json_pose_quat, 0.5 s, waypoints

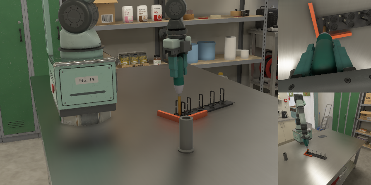R 314 -158 174, 4 2 -100, 92 38 5, 36. Camera -203 -1332 449, 29 92 -26, 95 -31 -3
{"arm": {"position": [0.314, -0.158, 0.174], "rotation": [0.013, 0.555, 0.831, 0.020], "gripper": 0.036}}

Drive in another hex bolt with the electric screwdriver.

{"arm": {"position": [0.313, -0.157, 0.168], "rotation": [0.011, 0.555, 0.832, 0.016], "gripper": 0.026}}
